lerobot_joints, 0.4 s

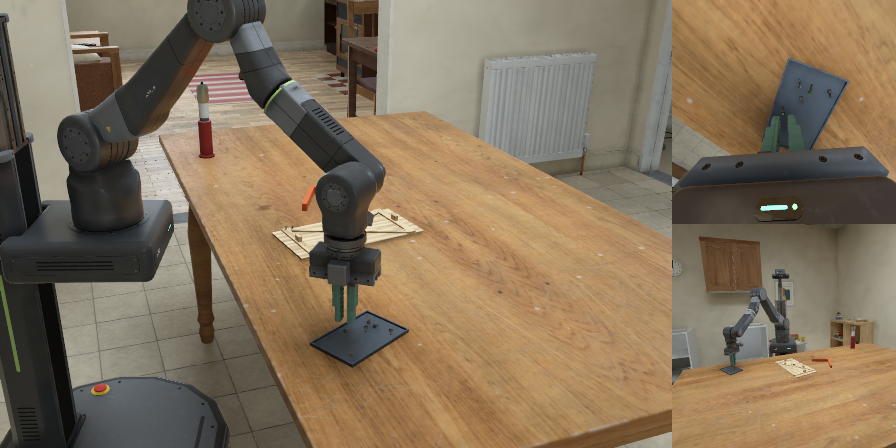R joints 30 58 68 0 54 -100, 545 -360 802, 1 0 -100, 93 -36 1, 10. Torso joints 432. Base. Camera 490 -1420 1420, 3 92 -39, 100 -3 0
{"j1.pos": 30.4, "j2.pos": 58.2, "j3.pos": 68.3, "j4.pos": 0.5, "j5.pos": 53.7, "j6.pos": -99.9, "grip.pos": 9, "t1.pos": 431.9, "forward.pos": 0.0, "left.pos": 0.0, "turn_left.pos": 0.0}

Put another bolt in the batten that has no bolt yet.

{"j1.pos": 30.5, "j2.pos": 59.1, "j3.pos": 68.4, "j4.pos": 0.4, "j5.pos": 52.6, "j6.pos": -100.0, "grip.pos": 9, "t1.pos": 432.0, "forward.pos": 0.1, "left.pos": -0.1, "turn_left.pos": 0.0}
